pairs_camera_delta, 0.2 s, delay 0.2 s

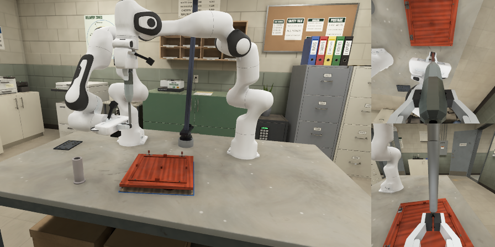R -253 13 946, 98 8 -20, -22 24 -95, 2. L -238 -193 890, -3 97 25, -4 25 -97, 34. Camera 494, 3 -97 -25

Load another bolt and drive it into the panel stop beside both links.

R: position x=+0 y=-4 z=-1 rotation rx=-0.1 ry=-0.1 rz=+0.0 grip=+3 | L: position x=+0 y=-1 z=+0 grip=-34
